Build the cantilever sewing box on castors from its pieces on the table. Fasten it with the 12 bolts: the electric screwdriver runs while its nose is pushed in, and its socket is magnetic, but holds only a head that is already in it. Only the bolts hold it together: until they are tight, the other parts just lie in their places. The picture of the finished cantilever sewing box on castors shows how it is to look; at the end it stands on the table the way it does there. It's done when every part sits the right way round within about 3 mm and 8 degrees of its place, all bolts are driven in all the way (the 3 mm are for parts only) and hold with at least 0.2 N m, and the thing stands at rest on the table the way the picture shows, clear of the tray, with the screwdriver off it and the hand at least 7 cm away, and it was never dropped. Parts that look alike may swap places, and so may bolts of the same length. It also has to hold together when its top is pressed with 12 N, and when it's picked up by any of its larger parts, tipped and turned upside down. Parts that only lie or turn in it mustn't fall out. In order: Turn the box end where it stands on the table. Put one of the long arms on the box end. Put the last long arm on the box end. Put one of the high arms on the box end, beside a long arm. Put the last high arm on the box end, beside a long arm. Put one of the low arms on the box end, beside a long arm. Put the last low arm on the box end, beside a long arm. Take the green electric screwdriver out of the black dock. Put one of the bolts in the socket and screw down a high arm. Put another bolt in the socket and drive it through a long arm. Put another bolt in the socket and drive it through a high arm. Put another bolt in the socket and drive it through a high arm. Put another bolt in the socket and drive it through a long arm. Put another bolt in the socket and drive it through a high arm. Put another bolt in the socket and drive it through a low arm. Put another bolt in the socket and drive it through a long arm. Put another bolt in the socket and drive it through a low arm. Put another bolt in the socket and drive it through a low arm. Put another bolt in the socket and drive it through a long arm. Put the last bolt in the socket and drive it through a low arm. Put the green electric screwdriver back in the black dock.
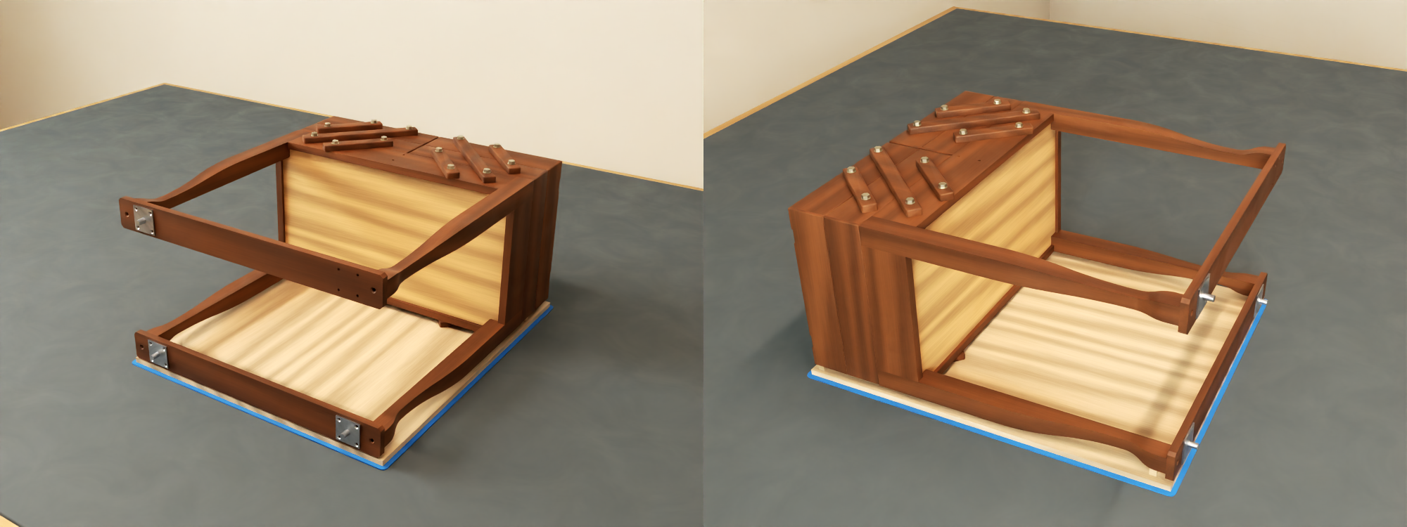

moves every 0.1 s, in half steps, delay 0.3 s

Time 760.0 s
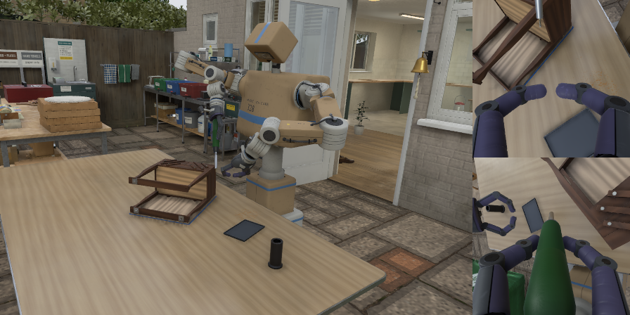C515 R479580630503585448462549578022t500480645i500519646e441502702 L498608584459571558589518542010t500514630i500487630e581552540

R444484520528530494500 L496454492
R441488521528530494500 L496458492
R436490525527528496500 L496462492
R431492529527528496500 L496466495
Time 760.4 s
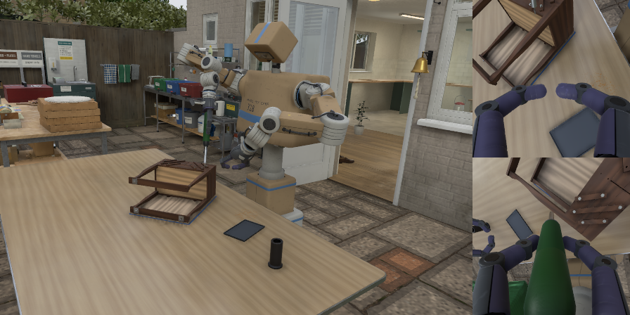C515 R468576634499594466482533592022t500480645i500519646e443497703 L497599582458570558589518542010t500514630i500487630e581548539

R426492533528528494500e513488487 L498470496
R427492531528528494500e521480483 L498474499
R433494530522524495500 L498478499
R441500528518520498500 L499482497
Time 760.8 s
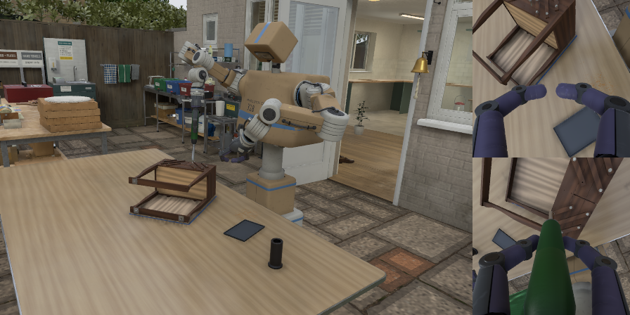C515 R454576639498599485502515599022t500480645i500519646e445495702 L496592580459570558589518542010t500514630i500487630e580545539

R456508526 L498486499
R474514521503504502500 L499490502
R490510512 L499492504
L502494504
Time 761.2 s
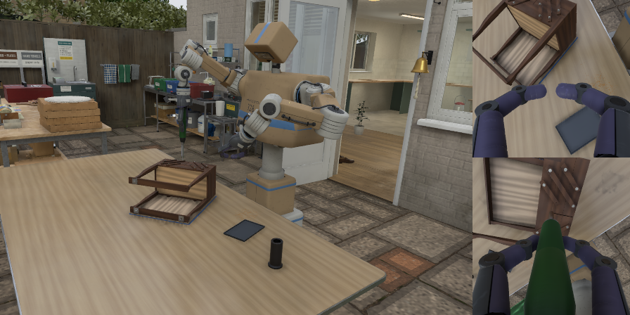C515 R441576645500600499516501599022t500480645i500519646e446494700 L496589579459570558589518542010t500514630i500487630e579544538

hold
R502496504
R502496504
hold
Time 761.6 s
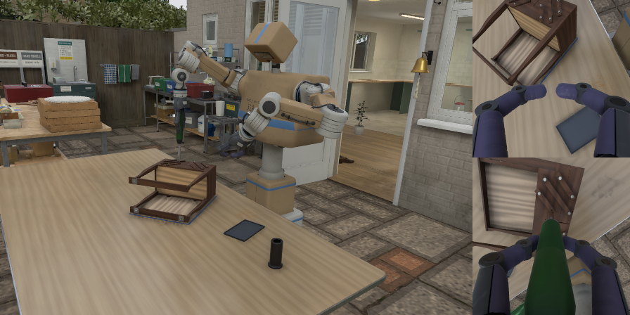C515 R440578646499600499516501599022t500480645i500519646e445495700 L496588579459570558589518542010t500514630i500487630e579544538

hold
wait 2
R499496504
R498496506
R498498506
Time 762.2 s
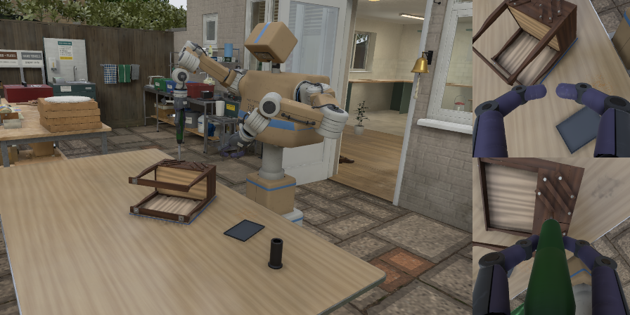C515 R440578646499600499516501599022t500480645i500519646e445495700 L496588579459570558589518542010t500514630i500487630e579544538

R498500506
R499502504
R501502503
R502502504
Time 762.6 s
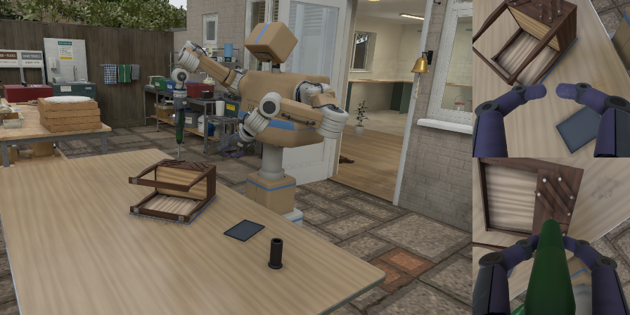C515 R439579646499600499516501599022t500480645i500519646e445495701 L496588579459570558589518542010t500514630i500487630e579544538

R502502504
hold
R501500503
R501500503
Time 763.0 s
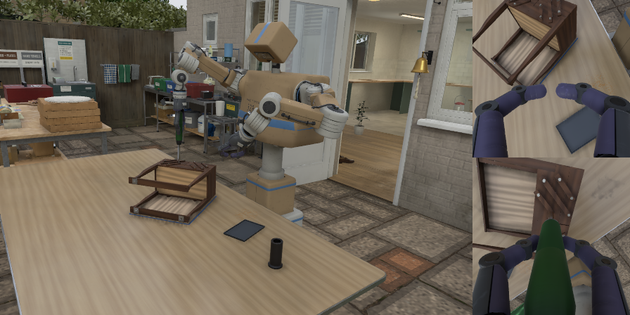C515 R439580647499600499516501599022t500480645i500519646e445496701 L496588579459570558589518542010t500514630i500487630e579544538

R502500504
hold
hold
hold
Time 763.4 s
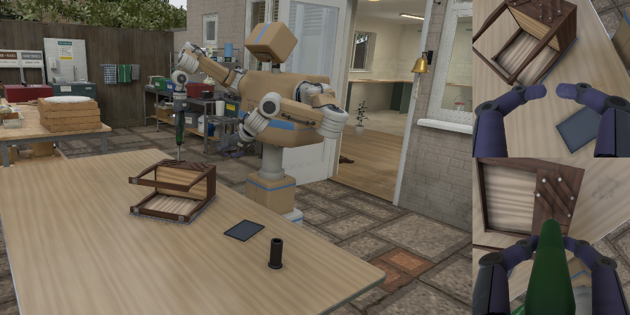C515 R439581647499600499516501599022t500480645i500519646e444496701 L496588579459570558589518542010t500514630i500487630e579544538

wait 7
R501502503
R501510503
R502516504
R502516504
R501516506
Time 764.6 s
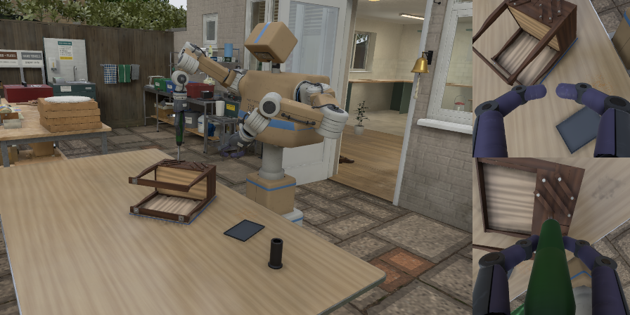C515 R439582646499600499516501599022t500480645i500519646e444497700 L496588579459570558589518542010t500514630i500487630e579544538

R499514504501500498500
R499514504
R499516504i500462479
Rt500527487
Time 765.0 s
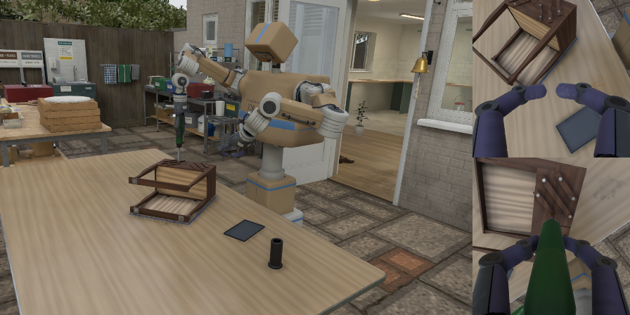C515 R439583646499600499516502599022t500480645i500519646e444498700 L496588579459570558589518542010t500514630i500487630e579544538

hold
hold
hold
Re491522496
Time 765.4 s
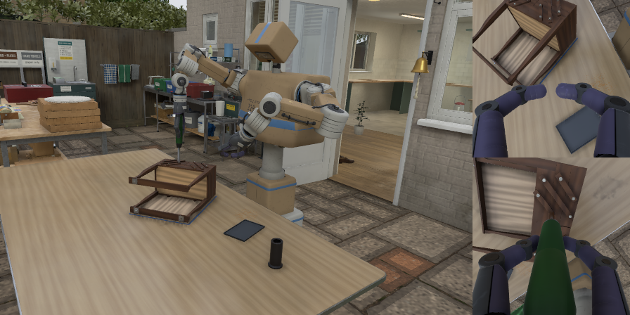C515 R439583646499600499516501599022t500480645i500519646e444498700 L496588579459570558589518542010t500514630i500487630e578544538

R501516506
R501518506
hold
hold
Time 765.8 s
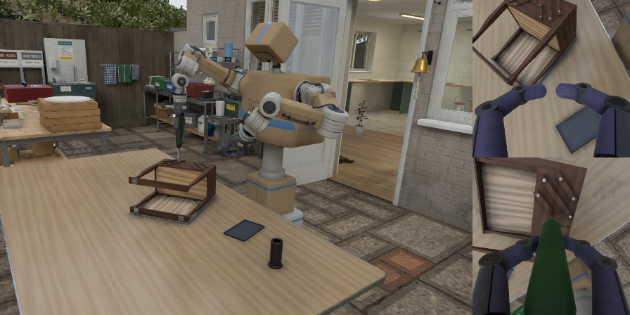C515 R439584646499600499516501599022t500480645i500519646e443500700 L496588579459570558589518542010t500514630i500487630e578544538

hold
hold
hold
hold
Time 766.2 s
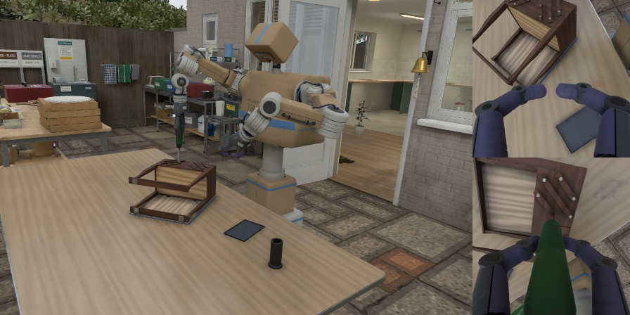C515 R439584646499600499516501599022t500480645i500519646e443500700 L496588579459570558589518542010t500514630i500487630e578544538

hold
R501518506
hold
hold
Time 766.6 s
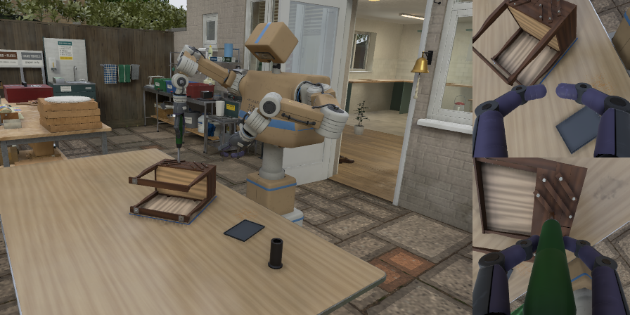C515 R439584646499600499516501599022t500480645i500519646e443500700 L496588579459570558589518542010t500514630i500487630e578544538

Rt500521491i500468485
Rt500515494i500477490
R500514507t500511497i500482494
R500506507t500509498i500486496
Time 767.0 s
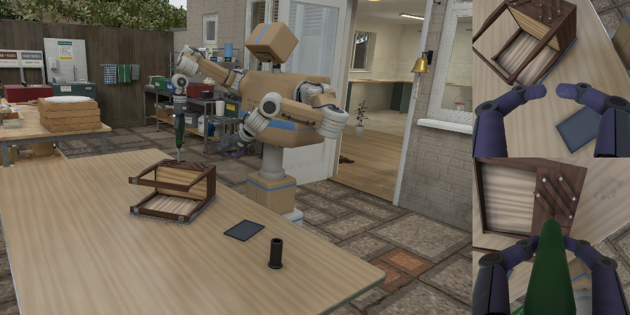C515 R439584646499600499516501599022t500480645i500519646e443500700 L496588579459570558589518542010t500514630i500487630e578544538

R500500507t500507498i500489497e504492501
R503492507t500506499i500491498
R503490507t500505499i500493498
R503494507499500497500t500504499i500494499
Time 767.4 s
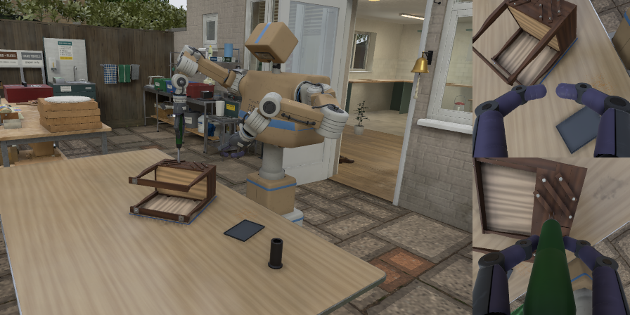C515 R439584646500600499516501599024t500479646i500519646e443499700 L496588579459570558589518542010t500514630i500487630e578544538

R501498506
R501498503499500494500t500504499i500495499
R501500503t500503499
hold
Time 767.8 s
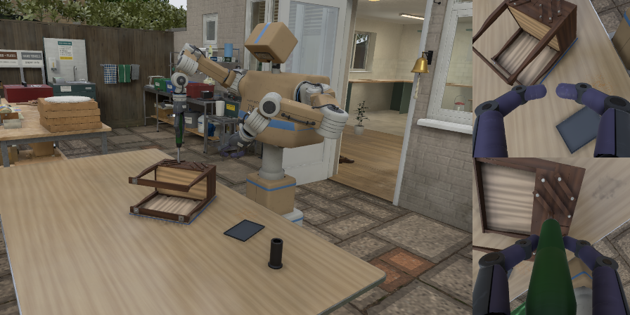C515 R439583647501600499516501599025t500479646i500520647e443498701 L496588579459570558589518542010t500514630i500487630e579544538

R502502504
Ri500495498
hold
Ri500496499
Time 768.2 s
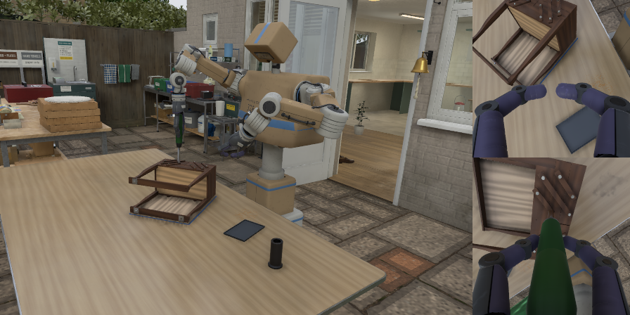C515 R439583647503600499516501599025t500478646i500520647e443498701 L496588579459570558589518542010t500514630i500487630e579544538

hold
hold
hold
hold
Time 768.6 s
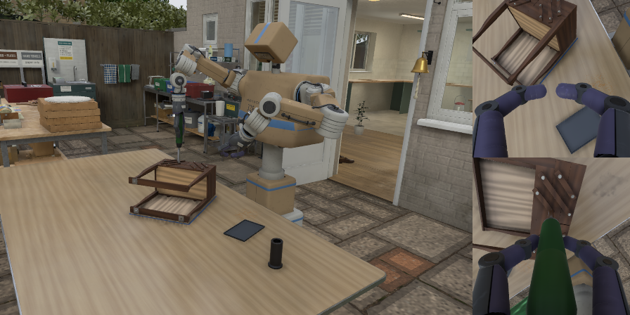C515 R439583647503600499516501599025t500479646i500520646e443498701 L496588579459570558589518542010t500514630i500487630e579544538

R499502504t500501499i500497499
Rt500501500i500499500e503498495
Rt500498500i500502500
Rt500496500i500504500
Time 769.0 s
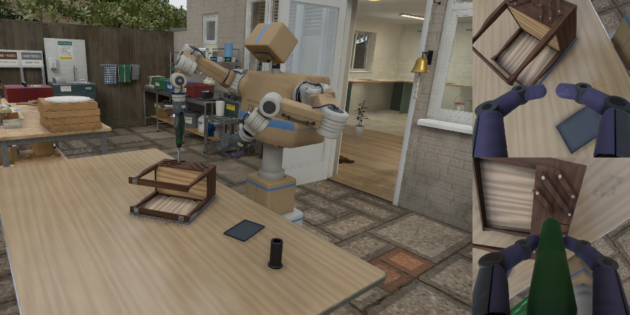C515 R439583647503600498516501599025t500479646i500521646e443498701 L496588579459570558589518542010t500514630i500487630e579544538

Rt500496500i500504500
hold
Ri500502500
hold
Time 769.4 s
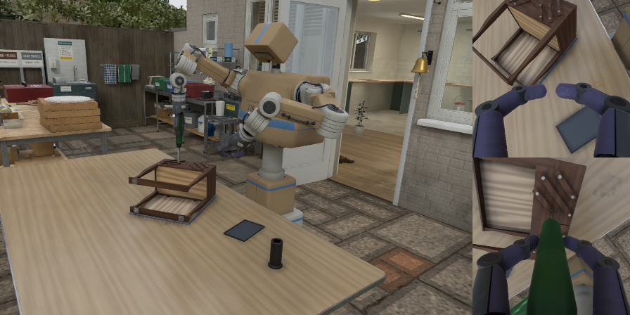C515 R439583647503600499516501599031t500475646i500523646e444498701 L496588579459570558589518542010t500514630i500487630e579544538

hold
R501500503501500503500
R498500503501500506500
R498500503501500506500
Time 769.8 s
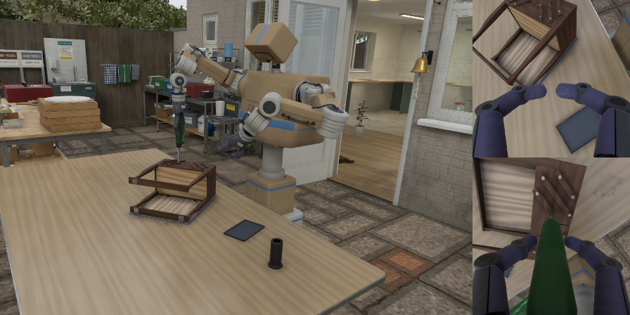C515 R439583647503600498516501599035t500474646i500525647e444498701 L496588579459570558589518542010t500514630i500487630e579544538

hold
hold
R502502504499500502500t500503500i500497500
Rt500505500i500495500
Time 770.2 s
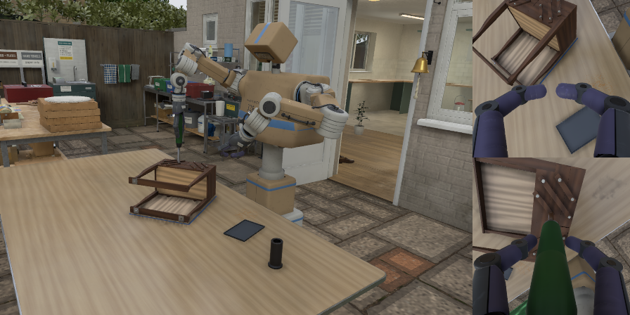C515 R438583647500600499516501599035t500474646i500526647e444497700 L496588579459570558589518542010t500514630i500487630e579544538

hold
R501500503t500505500i500495500
Rt500503499i500496499
Rt500513495i500480492
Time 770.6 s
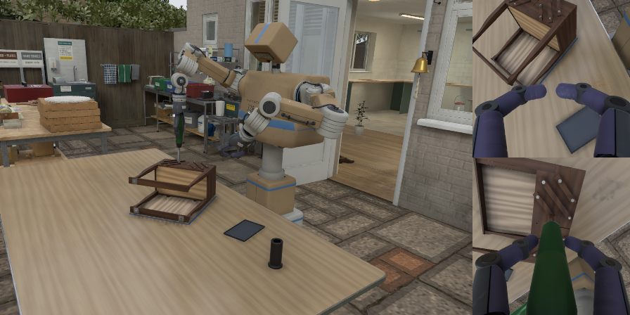C515 R438583647499600499516501599029t500477646i500523647e444497700 L496588579459570558589518542010t500514630i500487630e579544538

Rt500523489i500466482
Rt500528486i500460477
Rt500527487i500461478
hold
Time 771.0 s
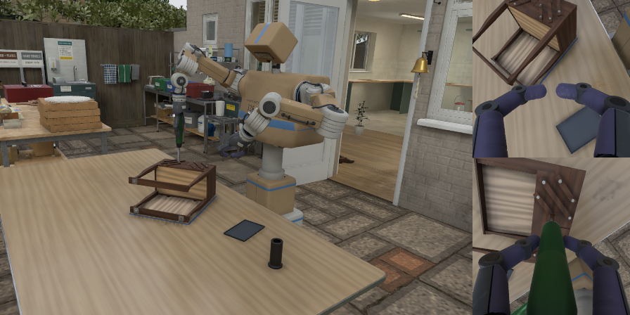C515 R438583647499600499516501599025t500479646i500521646e444497700 L496588579459570558589518542010t500514630i500487630e579544538

hold
hold
hold
hold
